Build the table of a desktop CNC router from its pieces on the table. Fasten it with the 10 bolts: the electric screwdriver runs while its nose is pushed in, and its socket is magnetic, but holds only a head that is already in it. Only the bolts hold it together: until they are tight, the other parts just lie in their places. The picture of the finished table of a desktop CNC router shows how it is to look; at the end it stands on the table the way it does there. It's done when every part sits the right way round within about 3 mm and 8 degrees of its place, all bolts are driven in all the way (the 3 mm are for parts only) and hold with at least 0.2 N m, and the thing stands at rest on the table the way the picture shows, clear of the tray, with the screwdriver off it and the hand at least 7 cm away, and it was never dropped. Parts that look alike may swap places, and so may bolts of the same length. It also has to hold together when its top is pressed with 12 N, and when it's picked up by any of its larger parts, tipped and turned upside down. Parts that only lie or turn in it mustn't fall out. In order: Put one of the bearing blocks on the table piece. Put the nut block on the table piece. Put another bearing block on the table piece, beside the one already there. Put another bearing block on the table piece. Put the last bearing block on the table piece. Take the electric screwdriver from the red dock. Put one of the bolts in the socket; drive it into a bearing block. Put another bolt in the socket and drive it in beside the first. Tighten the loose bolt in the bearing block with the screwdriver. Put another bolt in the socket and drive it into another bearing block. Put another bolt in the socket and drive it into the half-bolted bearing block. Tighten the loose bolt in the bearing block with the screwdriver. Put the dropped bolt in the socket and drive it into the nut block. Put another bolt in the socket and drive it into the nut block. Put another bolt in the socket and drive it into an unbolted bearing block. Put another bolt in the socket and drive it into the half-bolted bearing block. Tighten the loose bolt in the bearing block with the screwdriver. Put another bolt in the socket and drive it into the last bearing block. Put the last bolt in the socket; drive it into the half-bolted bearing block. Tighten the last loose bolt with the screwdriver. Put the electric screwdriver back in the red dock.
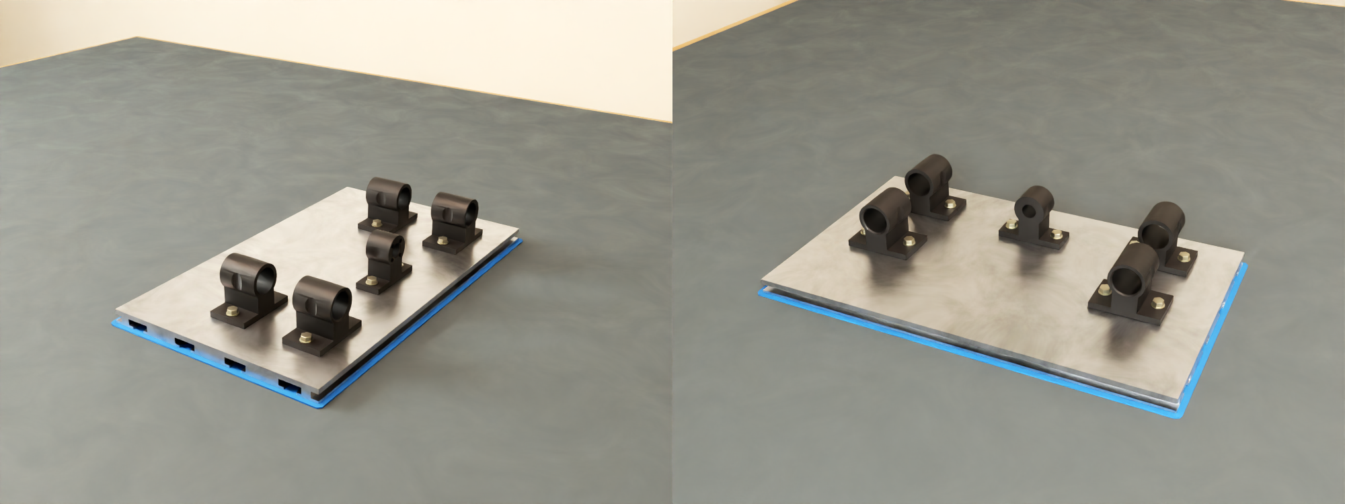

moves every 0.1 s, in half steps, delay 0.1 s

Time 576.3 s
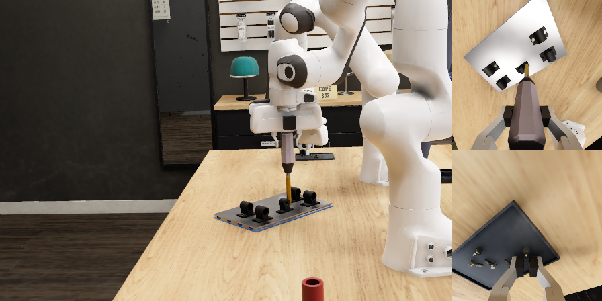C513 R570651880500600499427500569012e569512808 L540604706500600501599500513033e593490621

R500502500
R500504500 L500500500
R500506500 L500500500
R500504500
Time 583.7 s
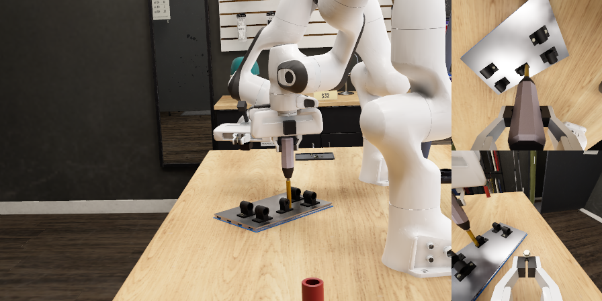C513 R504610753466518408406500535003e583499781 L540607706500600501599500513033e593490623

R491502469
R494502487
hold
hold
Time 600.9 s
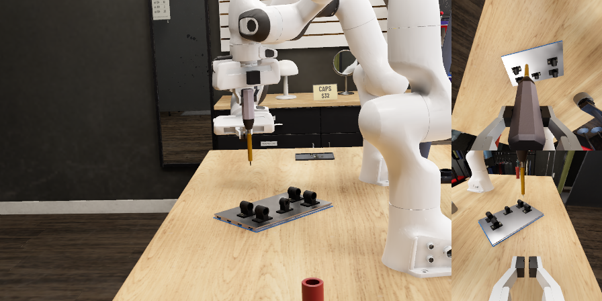C513 R512611785509537408400499490005e574505788 L518575715500600502592500539033e591490622

R517514586525440506500 L559544431498530498500
R519512588524440508500 L553556440500528498500
R518512584522438512500 L545564452500524498500
R522514585523440514500 L529570469498516498500
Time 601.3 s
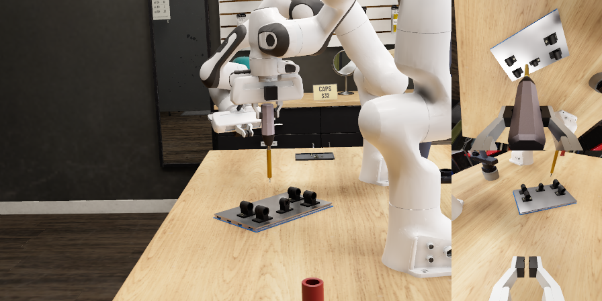C513 R516613801539552424411499454005e569509789 L528584703500600502598500520033e594489612

R524512585521440517500 L512564486
R529512586519440517500e506494487 L504552497
R530512582517440519500 L500536502
R536512579514440522500 L500520502
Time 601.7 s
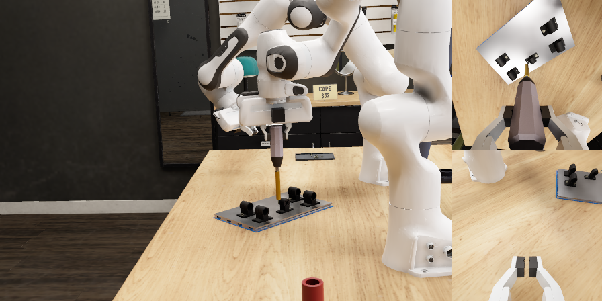C513 R521616819558567454439499421005e568509788 L532598699500600501599500513033e593489615

R542512578512440524500 L500508500
R545512574510440525500
R548514569509440527500
R552514566505440528500
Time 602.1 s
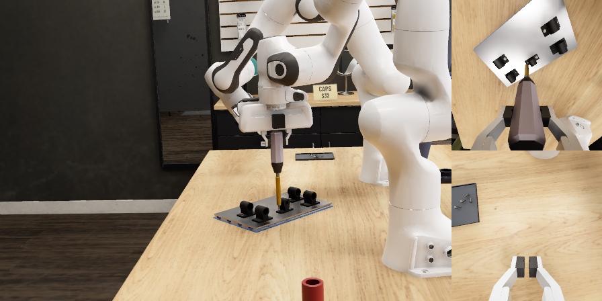C513 R531619837558581489483499402005e579501788 L532601699500600501599499513033e592489617

R555512562500440526500
R559510559498440527500
R562512556496440527500
R565514552492440526500
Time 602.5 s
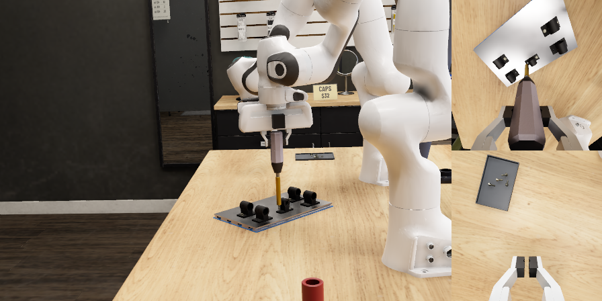C513 R543622850541591510526499403005e596493795 L532601699500600501599500513033e592489617

R567514548488440524500
R566514546486442523500
R564516544486442523500
R555520539485448519500
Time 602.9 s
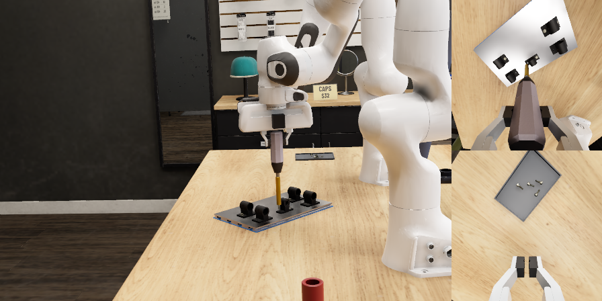C513 R555624859522596515561498421005e607491801 L532601699500600501599500513033e592489617

R546520533486458513500
R539522528487466508500
R535524529487468508500 L500498500
R535534527489470506500e452514514
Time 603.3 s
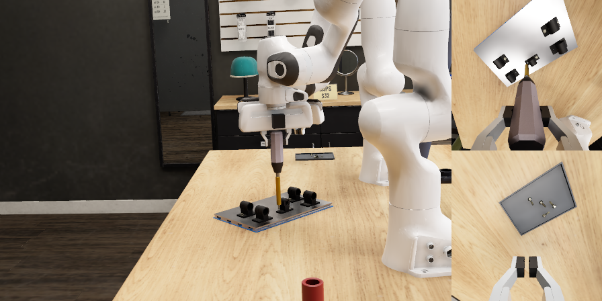C513 R567629867506600508585499448005e606492803 L532601699500600501599500513033e592489617

R535542525490472504500
R534548523490476504500
R523556516492484503500e453530546
R514564510496492501500
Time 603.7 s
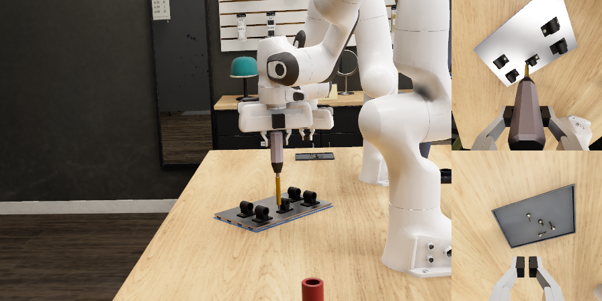C513 R574638872500600501594500466005e596497811 L532601699500600501599500513033e592489616

R505556503500496500500
R502540502
R500518500
hold
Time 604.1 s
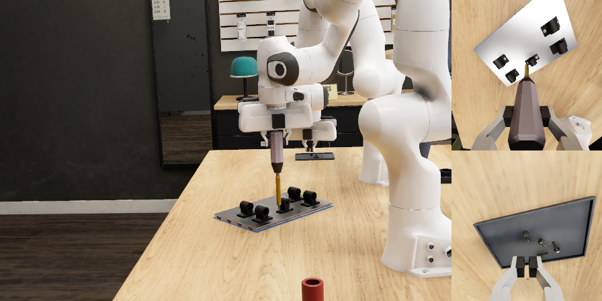C513 R575648873500600500595500469005e590502818 L532601699500600501599500513033e592489617

hold
R500500500
hold
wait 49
R500504500 L503500504
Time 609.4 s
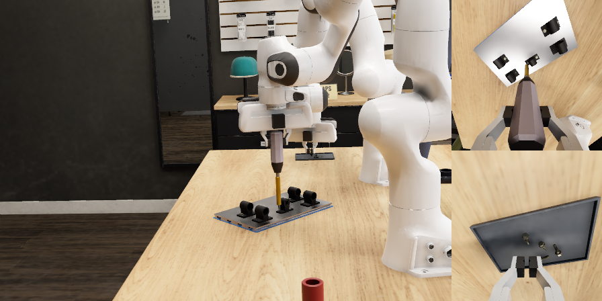C513 R575648873500600500595500468005e590502818 L532601699500600501599500513033e592489617

R500510500 L505504505
R500512500498498500500 L505504505
R500510502 L502502502
R500508502500500500500 L500502500
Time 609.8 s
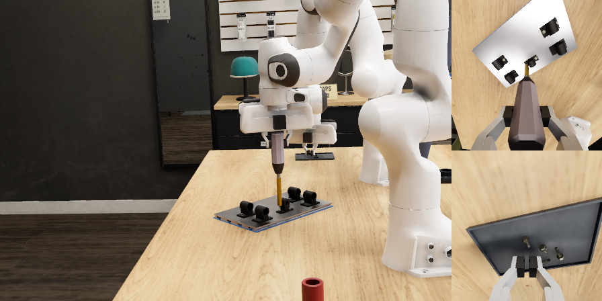C513 R575650873500600499595500469005e589503820 L533602700500600501599500513033e592489617

L500502500
R503502506
R504500510 L500498500
R504500512 L500500500
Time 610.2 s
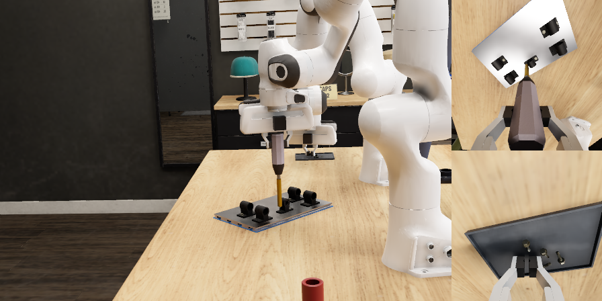C513 R575651874500600499595500469005e589504821 L533603700500600501599500513033e592489618

R502500512
R504500512 L500500500
R504500512 L500500500
R504500512
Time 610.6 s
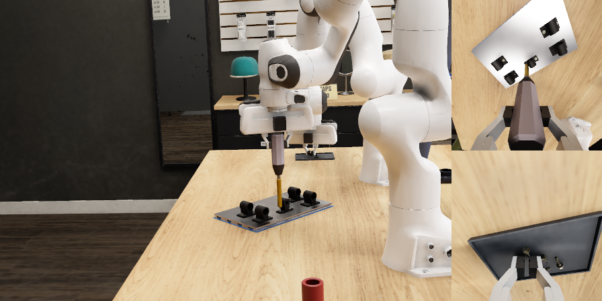C513 R576651876500600499595500469005e589505822 L533603700500600501599500513033e592489618

R504500512 L500500500
R504500512 L500500500
R504500510
R504500510
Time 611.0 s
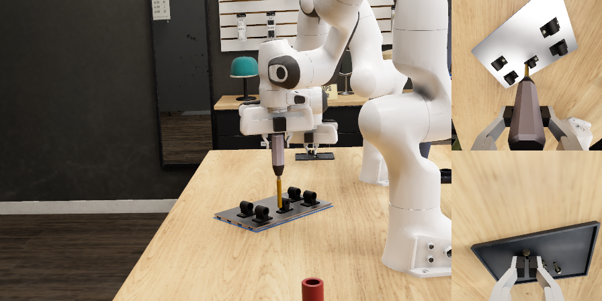C513 R577651879500600499595500469005e589505823 L533604700500600501599500513033e592490618

R506500509
R506500509
R504500510
R501498506
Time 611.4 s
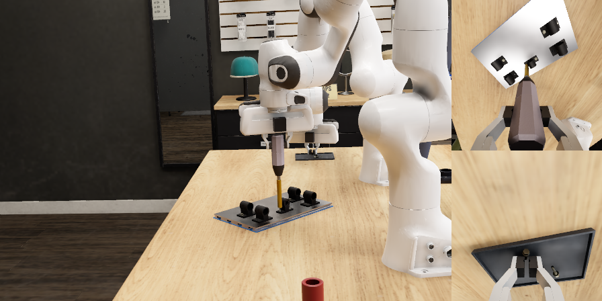C513 R578651880500600499595500469005e589505824 L533604700500600501599500513033e592490618

R500498498
hold
hold
hold
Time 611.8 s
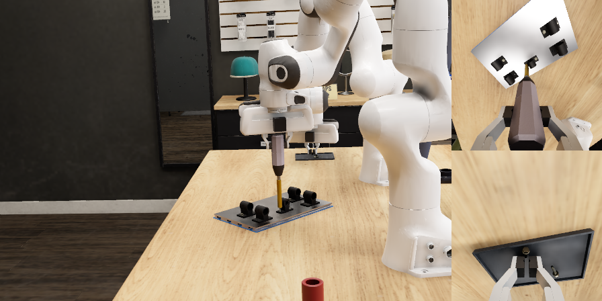C513 R578651880500600499595500469005e589505824 L533604700500600501599500513033e592490618

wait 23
R500500500500500500507
R498498502500504500500 L500502500
R498498502500508500500 L500504500
hold
R500502500 L500500500
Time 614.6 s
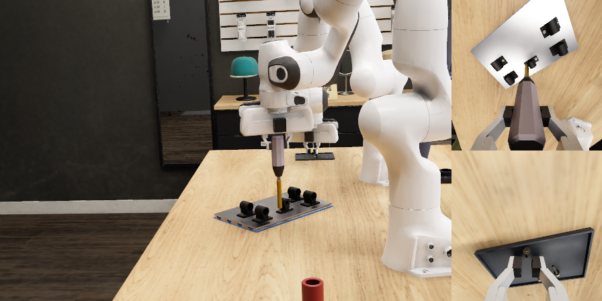C513 R577651881500600499594500466012e589505824 L533604700500600501599500513033e592490619

R500504500 L500500500
R502506500
L500500500
R500504500 L500500500
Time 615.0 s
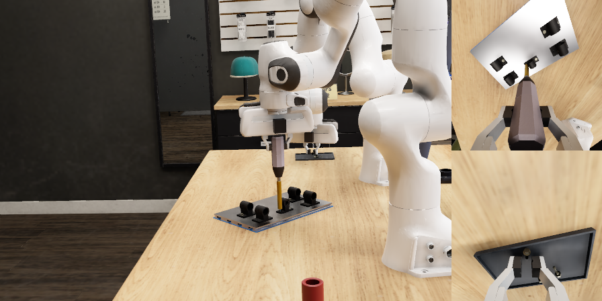C513 R578652881500600499594500466012e589506824 L533605700500600501599500513033e592490619

L500502500
R500504500
L500502500
hold
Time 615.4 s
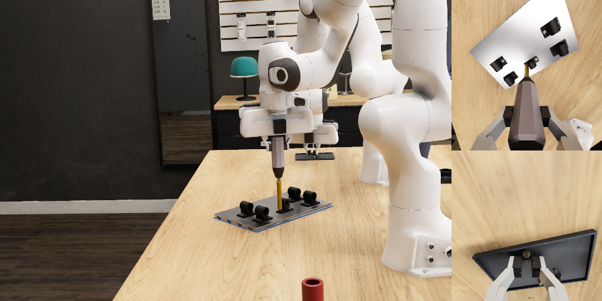C513 R577652881500600499594500466012e589506825 L533605700500600501599500513033e592490620

hold
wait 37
R500500500500500500488
L500504500
L500508498
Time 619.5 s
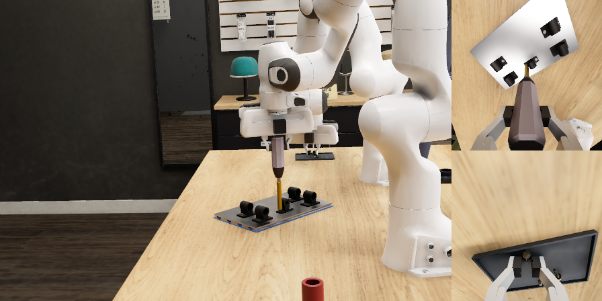C513 R577652881500600499594500466011e589506825 L533605700500600501599500513033e592490620

L500508500
L500508500
L502508500
L502510498
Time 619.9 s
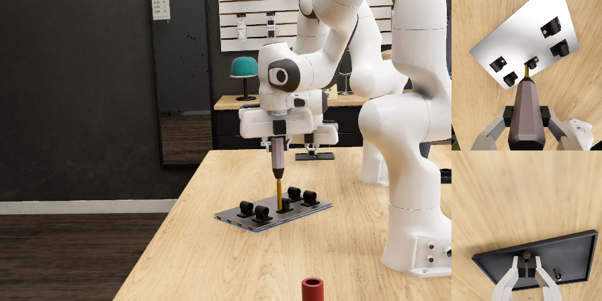C513 R577652881500600499594500466003e589506825 L533606700500600501599500513033e591490620

R500488498
R500470498
R496442499502506500500
R491418497506514497500
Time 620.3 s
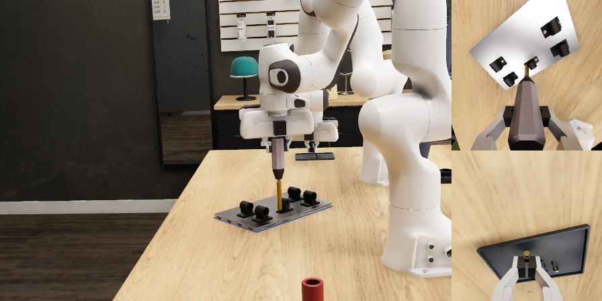C513 R577646880500600500593500464003e591502820 L533606700500600501599500513033e591490620

R480416489510522496500
R470436479511530494500
R463452474511534492500
R459462470512538490500e517484457 L500508498
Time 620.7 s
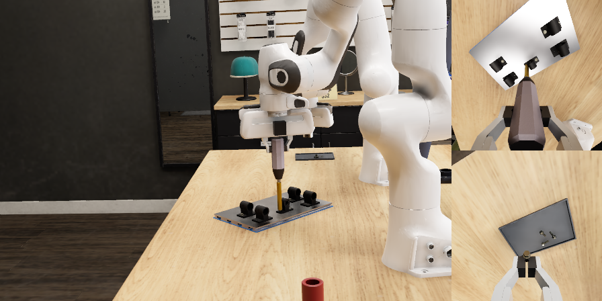C513 R572632877505600507584499445003e599494807 L533606700500600501599500513033e591490620

R454470469514542489500
R449478464514544487500 L500508500
R442482459514550486500e482500465 L502508500
R435484452513554482500
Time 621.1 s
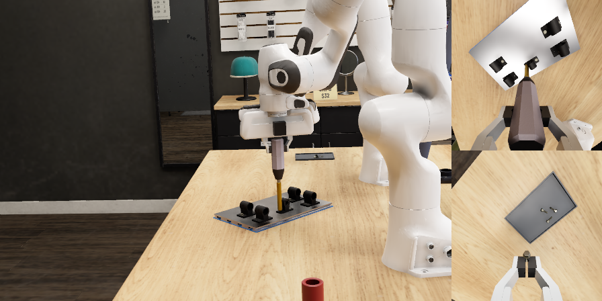C513 R561626870518597513561500420003e599493799 L533606700500600501599500513033e591490621

R433488448511556480500
R435490448510558478500
R436490444506558477500 L500508498
R439490439504558477500
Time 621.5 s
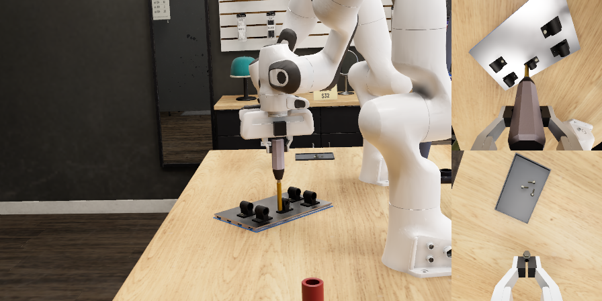C513 R549624860536593510527500404003e590495791 L533606700500600501599500513033e591490621

R443490437502558475500
R446490432498556476500e437542466
R449490427494558477500 L500508500
R453492425492558477500
